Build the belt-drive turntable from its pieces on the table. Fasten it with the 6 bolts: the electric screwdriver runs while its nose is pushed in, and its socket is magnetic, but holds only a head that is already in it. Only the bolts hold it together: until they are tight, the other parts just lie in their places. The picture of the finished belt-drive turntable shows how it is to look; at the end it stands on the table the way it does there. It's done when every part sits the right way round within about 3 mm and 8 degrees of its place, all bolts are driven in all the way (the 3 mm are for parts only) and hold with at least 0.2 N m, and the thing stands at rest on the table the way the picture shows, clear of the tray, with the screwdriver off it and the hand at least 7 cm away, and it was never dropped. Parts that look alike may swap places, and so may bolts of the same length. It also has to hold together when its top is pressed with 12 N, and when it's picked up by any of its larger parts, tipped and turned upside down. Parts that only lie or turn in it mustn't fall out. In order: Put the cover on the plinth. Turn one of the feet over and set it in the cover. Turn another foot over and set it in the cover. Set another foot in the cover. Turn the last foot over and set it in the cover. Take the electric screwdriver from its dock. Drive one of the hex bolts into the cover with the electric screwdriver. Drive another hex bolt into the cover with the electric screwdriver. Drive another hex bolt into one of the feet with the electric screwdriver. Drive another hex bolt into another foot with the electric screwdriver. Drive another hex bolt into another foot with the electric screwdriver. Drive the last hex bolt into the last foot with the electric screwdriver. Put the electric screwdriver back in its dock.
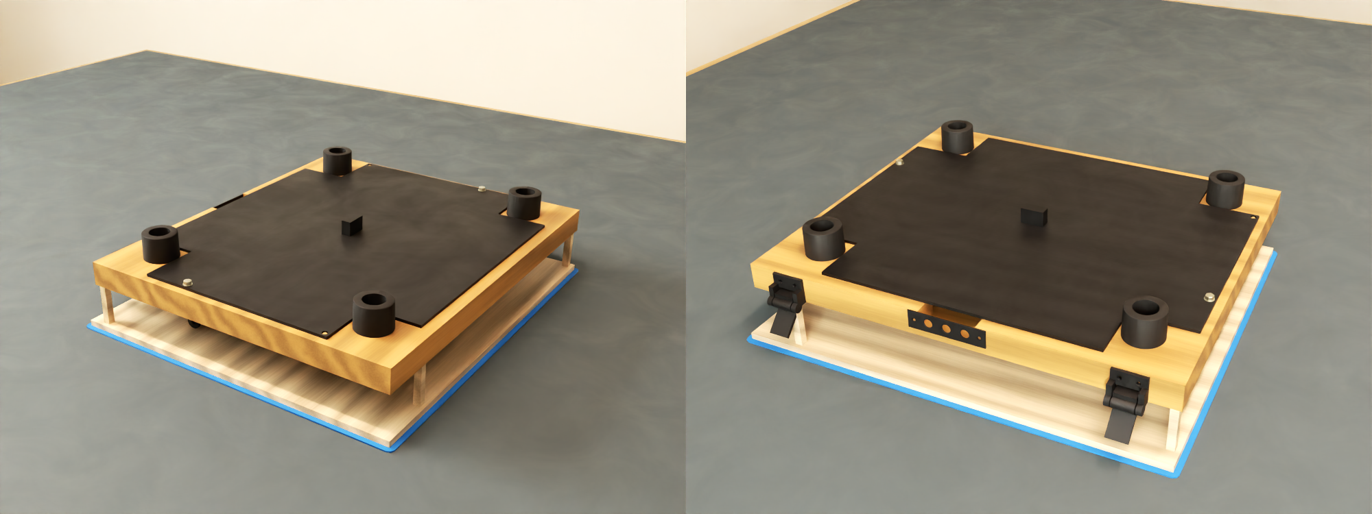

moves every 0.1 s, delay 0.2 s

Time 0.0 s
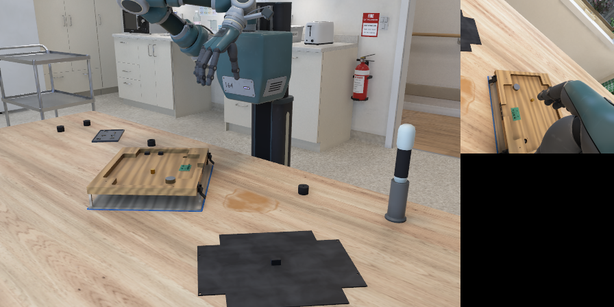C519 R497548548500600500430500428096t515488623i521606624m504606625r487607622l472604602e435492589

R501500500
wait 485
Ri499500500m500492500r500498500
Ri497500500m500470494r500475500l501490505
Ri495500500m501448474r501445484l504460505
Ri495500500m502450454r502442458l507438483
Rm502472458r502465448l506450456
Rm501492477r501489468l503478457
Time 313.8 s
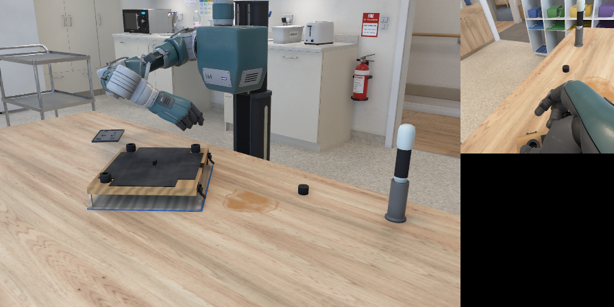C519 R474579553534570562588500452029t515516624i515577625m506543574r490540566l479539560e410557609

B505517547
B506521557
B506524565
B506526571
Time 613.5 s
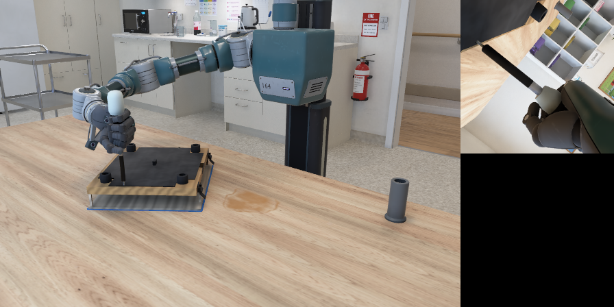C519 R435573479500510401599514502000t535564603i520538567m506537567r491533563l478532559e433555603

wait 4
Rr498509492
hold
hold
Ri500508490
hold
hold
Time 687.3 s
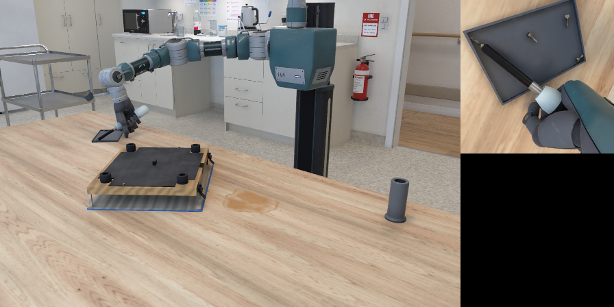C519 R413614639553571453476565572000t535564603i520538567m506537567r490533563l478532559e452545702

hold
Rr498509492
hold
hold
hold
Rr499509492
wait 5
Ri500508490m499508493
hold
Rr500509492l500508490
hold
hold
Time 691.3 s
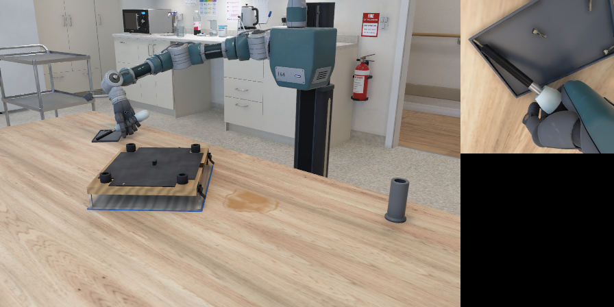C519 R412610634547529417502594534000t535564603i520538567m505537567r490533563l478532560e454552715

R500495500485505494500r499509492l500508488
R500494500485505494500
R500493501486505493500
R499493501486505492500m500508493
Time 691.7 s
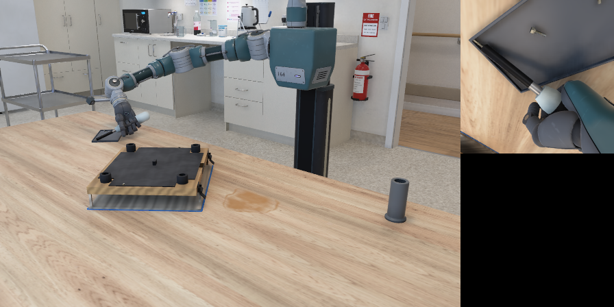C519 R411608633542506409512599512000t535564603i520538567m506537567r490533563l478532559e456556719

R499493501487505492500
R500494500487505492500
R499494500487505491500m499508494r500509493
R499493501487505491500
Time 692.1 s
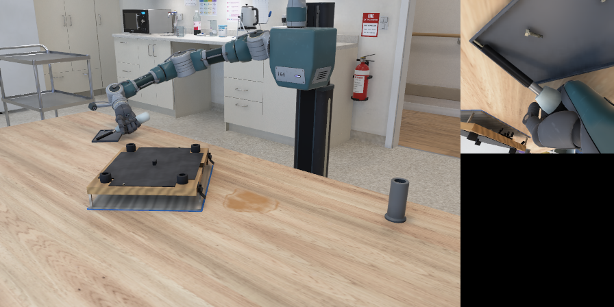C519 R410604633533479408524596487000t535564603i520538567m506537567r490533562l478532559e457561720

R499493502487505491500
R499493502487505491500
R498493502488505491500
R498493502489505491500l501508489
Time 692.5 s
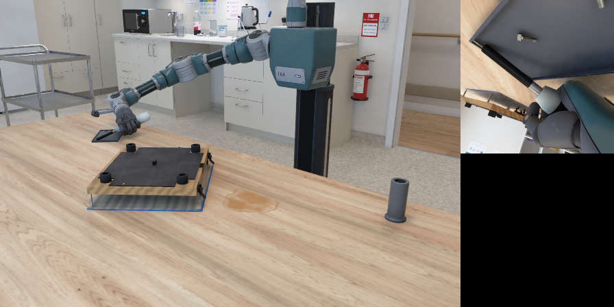C519 R408601634524460412533589469000t535564603i520538567m505537567r491533563l478532559e459566720

R500495502492503494500
R502496501
R504495500r499509492
R504493501
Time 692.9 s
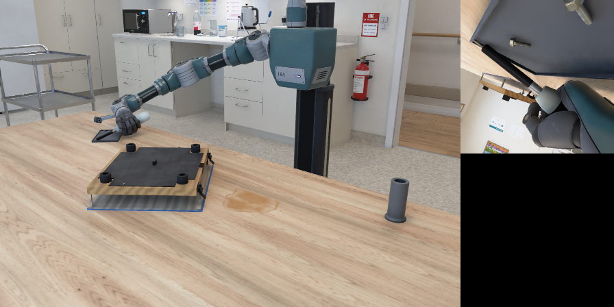C519 R407599635517448416538582457000t535564603i520538567m505537567r491533563l478532559e460570720

R504491501
R503490501e498494504
R502492500
R502495500m500508493l500508489
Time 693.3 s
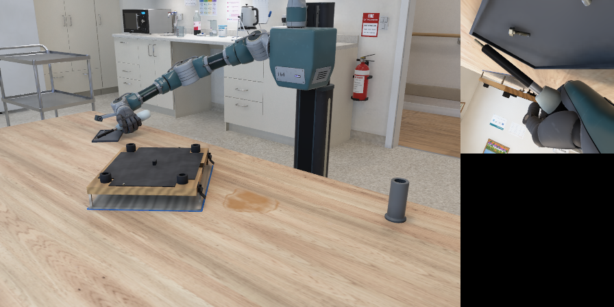C519 R408596635516448416538582457000t535564603i520538567m505537567r491533563l478532559e460568723

hold
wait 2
Rr498509493
hold
hold
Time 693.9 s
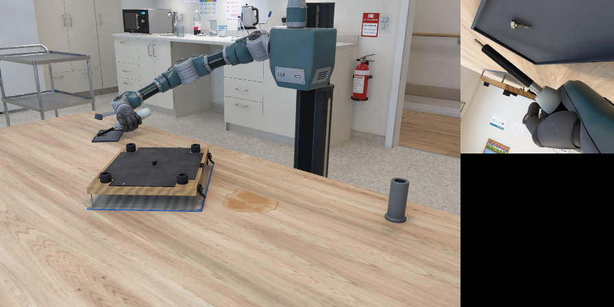C519 R408595635517448416538582457000t535564603i520538567m506537567r491533563l478532559e460567723

hold
hold
hold
Rr499509492
hold
hold
hold
hold
hold
Rm500508494r500509493
hold
hold
Ri501508490
hold
hold
Rr499509492
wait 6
Rm499508493
hold
Rr498509493
hold
hold
hold
hold
Rm500508494r499509492
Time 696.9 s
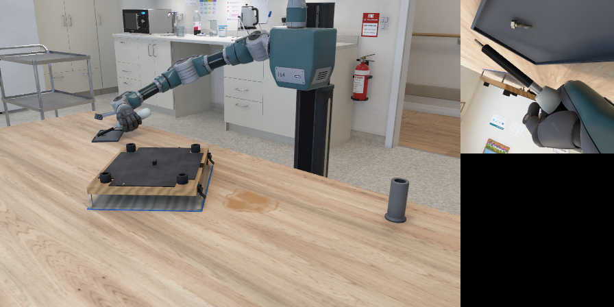C519 R408595635517448416538582457000t535564603i520538567m505537567r491533562l478532559e460567723

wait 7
Rr500509492
hold
hold
hold
Ri500508490
hold
Rr499509493
hold
hold
hold
hold
hold
Ri501508490
hold
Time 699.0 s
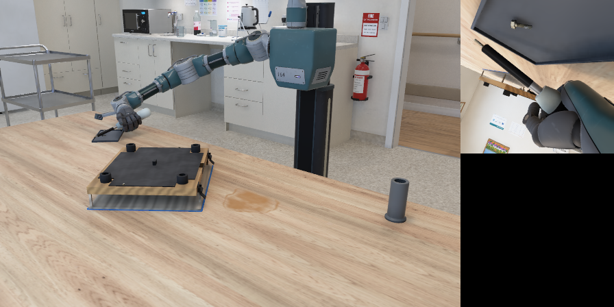C519 R408595635517448416538582457000t535564603i520538567m505537567r491533563l478532559e460567723

R502497499501500499500
R502490495501501498500
R502482489502501496500r498509492
R503477478504502491500m500508493l501509490
R504476467506503487500
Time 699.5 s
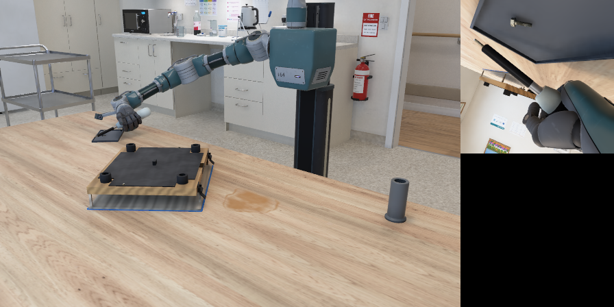C519 R408592633514448416540581457000t535564603i520538567m505537567r491533563l478532559e460566724

R505478461507504485500
R506482458507504483500
R506485458507504482500r499509492l500508489e494494482
R507486458508504483500
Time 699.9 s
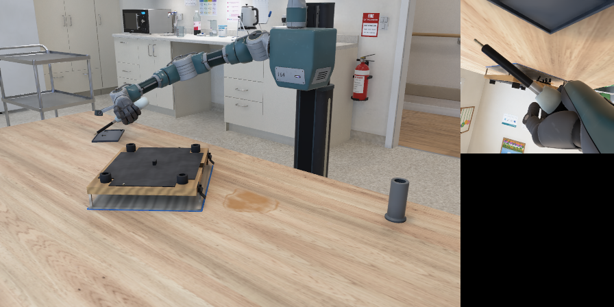C519 R408584617499453412555573460000t535564603i520538567m506537567r490533563l478532560e458563721

R507485458508504483500
R509484457508505483500
R509481456507505483500
R510480456507505483500
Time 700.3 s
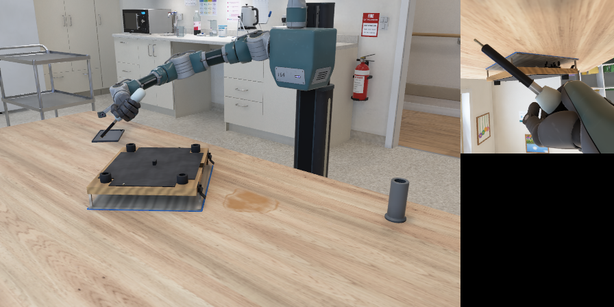C519 R409578599482465408570561463000t535564603i520538567m506537567r490533563l478532560e455560712

R510479457508505483500
R512478457508505483500r500509492e495482470
R513478457508505483500
R513478457507506483500
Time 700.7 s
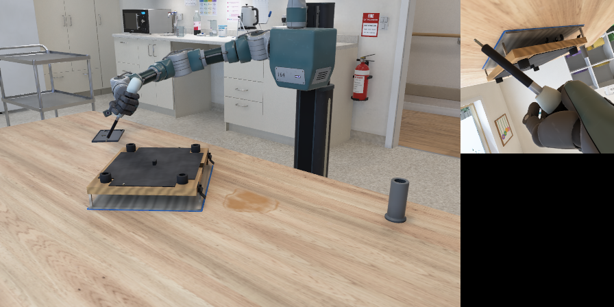C519 R412571580468480407581545463000t535564603i520538567m506537567r491533563l478532560e453555701

R513478457507506483500
R513480457507507483500
R513489460506507485500
R512500465505507487500
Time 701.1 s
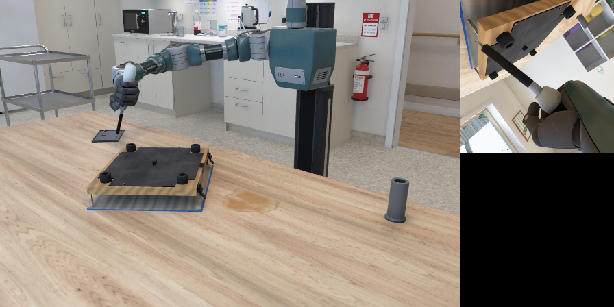C519 R416563563459495409587529459000t535564603i520538567m506537567r491533563l478532560e452546687

R510508474504505489500
R507510483503504493500r499509492l500508489
R504508492502502496500
hold
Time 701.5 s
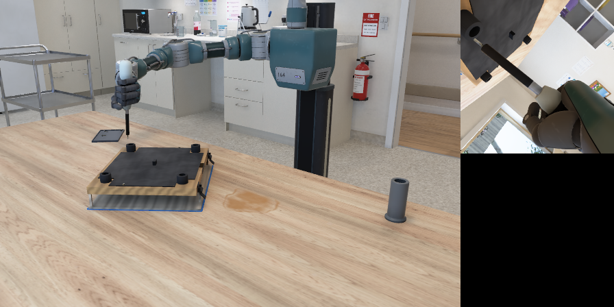C519 R419565549452508413587515453000t535564603i520538567m506537567r491533563l478532560e455545676

hold
hold
Rr498509493
hold
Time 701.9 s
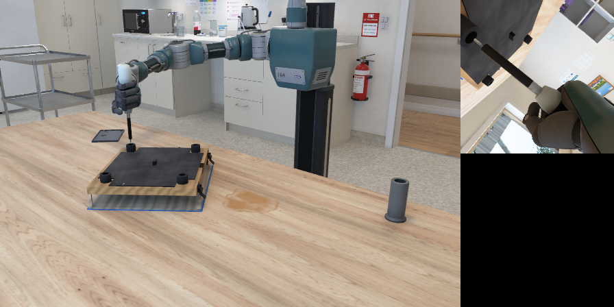C519 R419566548451510414587514452000t535564603i520538567m506537567r491533563l478532560e455545675

hold
hold
hold
Rr499509492
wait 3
Rm500508494
hold
hold
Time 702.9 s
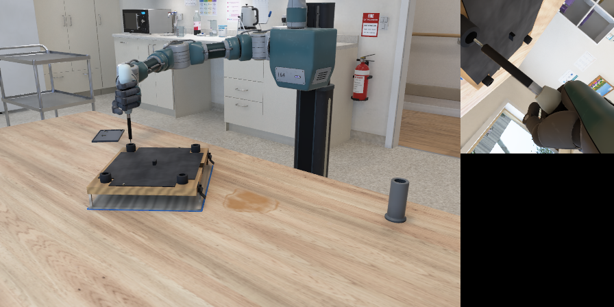C519 R419566548451510413587514452000t535564603i520538567m506537567r490533563l478532560e455545675

hold
Rr500509492
hold
Rl500508488
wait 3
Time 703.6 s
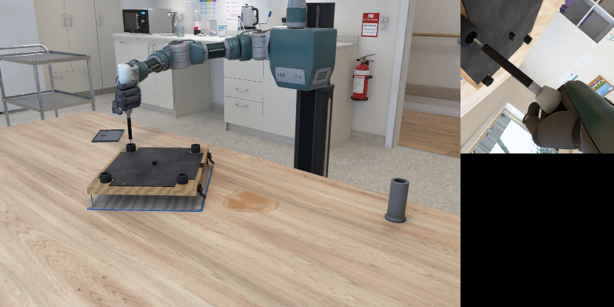C519 R419566548451510413587514452000t535564603i520538567m506537567r491533563l478532559e455545675

hold
Rr499509492
Rl500508489
Rm499508493
hold
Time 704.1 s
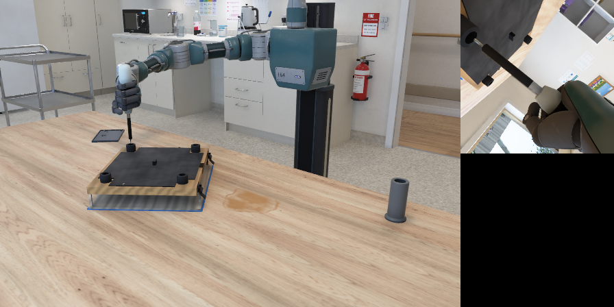C519 R419566548451510413587514452000t535564603i520538567m505537567r491533562l478532559e455545675

Rr498509493
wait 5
Rm500508494
Rr499509492
hold
hold
hold
Rr500509493
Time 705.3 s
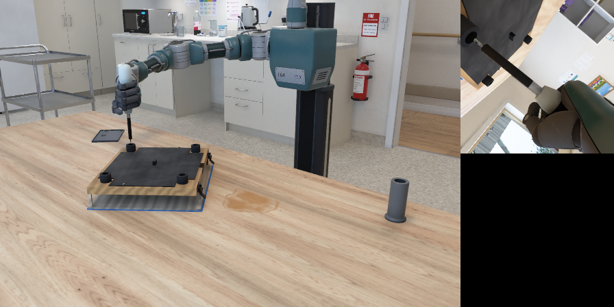C519 R419566548451510413587514452000t535564603i520538567m505537567r490533563l478532559e455545675

hold
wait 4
Rr499509492l501508489
hold
hold
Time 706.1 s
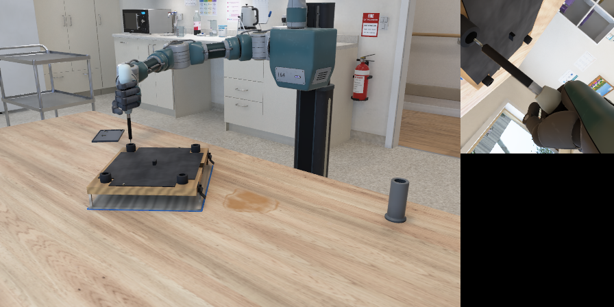C519 R419566548451510413587514452000t535564603i520538567m505537567r491533563l478532559e455545675

hold
hold
hold
hold
Rm500508493r498509493
Rl500508489
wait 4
Rr499509492
hold
hold
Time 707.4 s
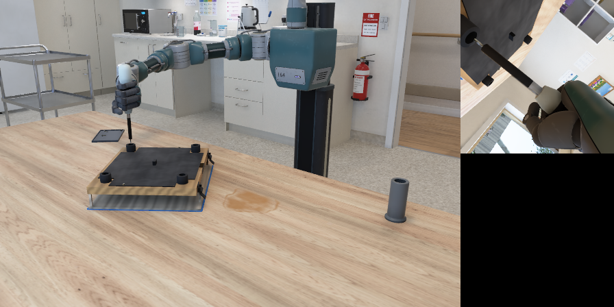C519 R419566548451510413587514452000t535564603i520538567m506537567r490533563l478532559e455545675

Rm500508494
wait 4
Rr500509493
hold
hold
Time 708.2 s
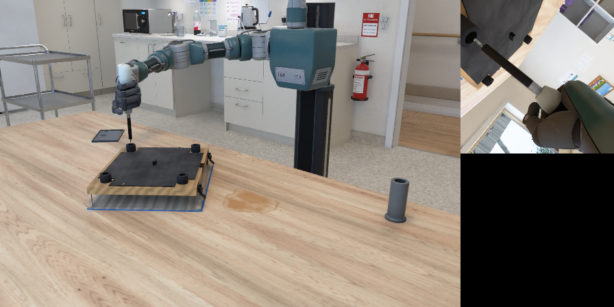C519 R419566548451510413587514452000t535564603i520538567m506537567r491533563l478532559e455545675

hold
Rl500508490
hold
Rr499509492
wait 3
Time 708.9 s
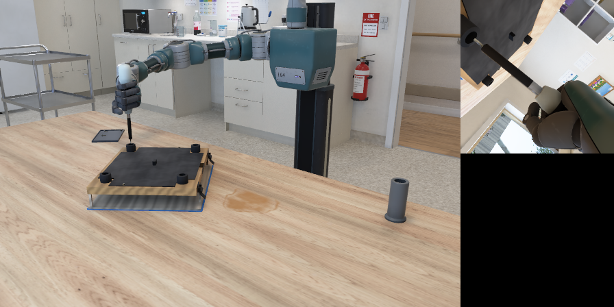C519 R419566548451510413587514452000t535564603i520538567m506537567r491533563l478532560e455545675

hold
Rr498509492
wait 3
Rl501508489
hold
hold
Rr499509492
Rl500508489
hold
Rm499508493
hold
hold
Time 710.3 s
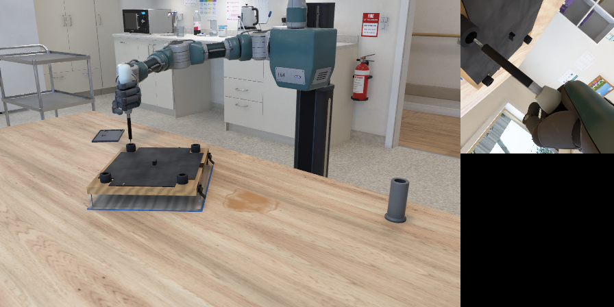C519 R419566548451510413587514452000t535564603i520538567m505537567r490533563l478532559e455545675

hold
Rr500509493
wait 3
Rr499509492
hold
